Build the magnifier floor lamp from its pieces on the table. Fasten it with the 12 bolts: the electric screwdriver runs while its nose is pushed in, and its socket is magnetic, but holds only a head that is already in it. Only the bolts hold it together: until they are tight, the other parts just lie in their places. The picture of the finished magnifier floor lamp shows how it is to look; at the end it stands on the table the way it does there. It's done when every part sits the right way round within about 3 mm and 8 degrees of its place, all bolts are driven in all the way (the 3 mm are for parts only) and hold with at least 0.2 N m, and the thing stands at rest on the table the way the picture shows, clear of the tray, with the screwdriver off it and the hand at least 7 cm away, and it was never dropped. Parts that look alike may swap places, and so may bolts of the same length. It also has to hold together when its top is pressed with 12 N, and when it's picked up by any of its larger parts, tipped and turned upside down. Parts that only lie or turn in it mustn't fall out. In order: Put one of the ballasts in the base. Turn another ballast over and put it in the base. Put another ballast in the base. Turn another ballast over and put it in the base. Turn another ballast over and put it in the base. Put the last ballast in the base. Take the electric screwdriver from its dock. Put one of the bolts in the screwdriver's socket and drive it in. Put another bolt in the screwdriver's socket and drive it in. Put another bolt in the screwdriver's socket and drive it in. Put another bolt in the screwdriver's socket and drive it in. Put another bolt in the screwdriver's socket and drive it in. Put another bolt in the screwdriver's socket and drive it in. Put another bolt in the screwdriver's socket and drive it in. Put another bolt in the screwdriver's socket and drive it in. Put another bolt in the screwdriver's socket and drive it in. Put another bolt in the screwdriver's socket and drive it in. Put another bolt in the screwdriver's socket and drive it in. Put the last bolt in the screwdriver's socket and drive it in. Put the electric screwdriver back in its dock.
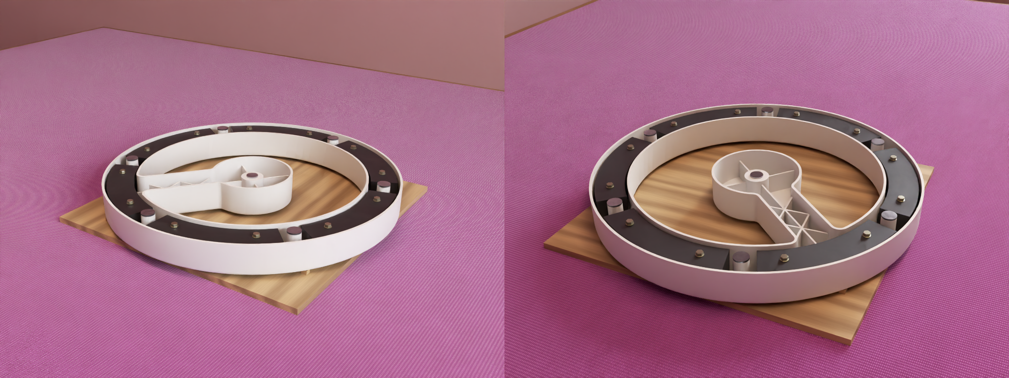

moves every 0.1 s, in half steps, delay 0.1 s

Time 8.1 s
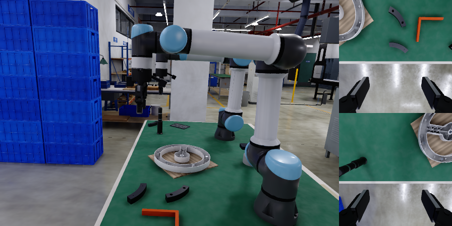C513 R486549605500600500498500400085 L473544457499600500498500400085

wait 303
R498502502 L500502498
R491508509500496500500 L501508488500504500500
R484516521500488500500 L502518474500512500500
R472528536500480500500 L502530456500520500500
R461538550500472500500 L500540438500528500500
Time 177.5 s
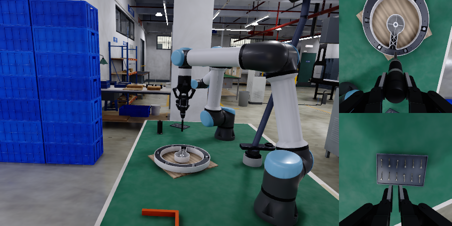C513 R531607709500600495419503559009 L521556563500600500400500502029

R498514504
R498506500504500500500
hold
hold
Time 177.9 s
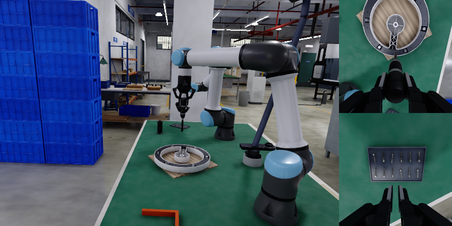C513 R531610710500600499420500561009 L521556563500600500400500502029

hold
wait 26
R498506504500498500500
R495516510500496500500
R494532516500494500500
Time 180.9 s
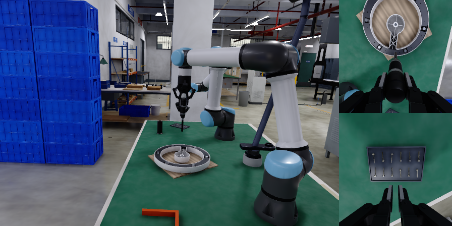C513 R530611710500600500420500560009 L521556563500600500400500502029

R494546520502490498500
R494550518502488498500
R495546514500490500500
R497532508
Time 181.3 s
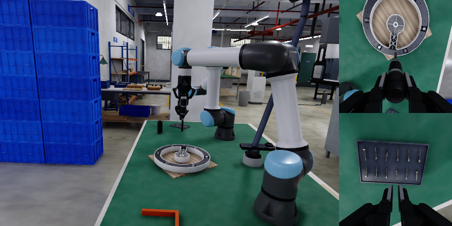C513 R529620714501600500416501554009 L521556563500600500400500502029

R500518502502498500500
hold
hold
R500500500
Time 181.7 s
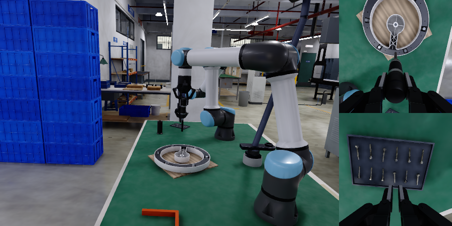C513 R529623715501600501415500552009 L521556563500600500400500502029

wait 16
R500502498
R498504496500498500500
R498508496
R499508494500498502500
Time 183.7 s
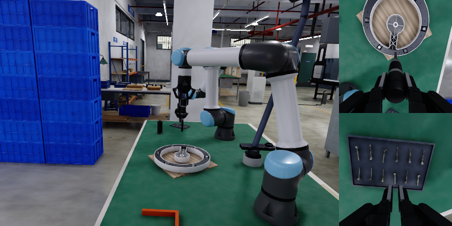C513 R528624714501600501414500552009 L521556563500600500400500502029

R499510494
R497508494
R497510494
R498510496
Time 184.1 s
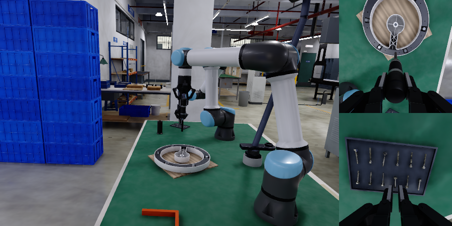C513 R528626713500600501414499551009 L521556563500600500400500502029

R500512498
R500510498
R500508498
R500504500
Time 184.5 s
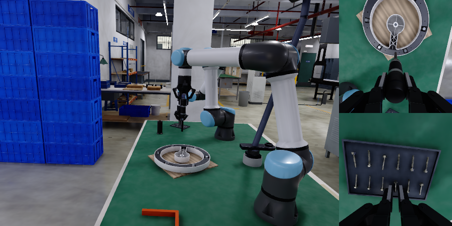C513 R528628712500600501414499551009 L521556563500600500400500502029

hold
hold
R500502500
hold
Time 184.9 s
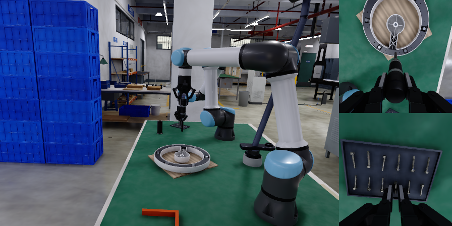C513 R528629712500600501414499551009 L521556563500600500400500502029

R500502500
hold
R500502500
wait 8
R500502500500500500491
hold
hold
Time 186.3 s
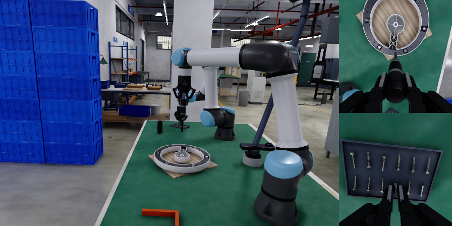C513 R528629712500600501414499551001 L521556563500600500400500502029

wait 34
R500500500
R500492500
R498478498496500502500
R499462492489500505500
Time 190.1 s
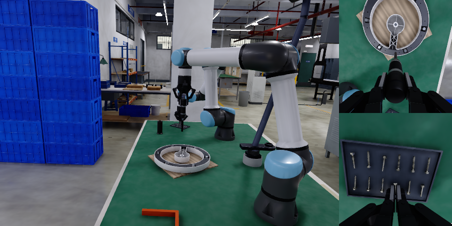C513 R528628712500600501414499551002 L521556563500600500400500502029

R498454478481500510500
R492456457472500515500
R486462434466500519500
R485470408462500522500
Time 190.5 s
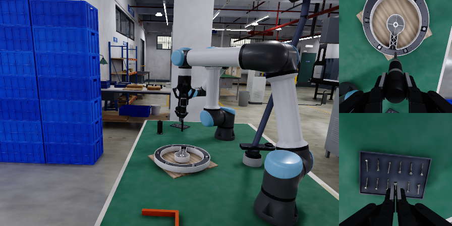C513 R527619706491599486414499551002 L521556563500600500400500502029

R484476394462500522500
R484480392460500522500
R484482392458500524500
R484480394459500524500 L500498504
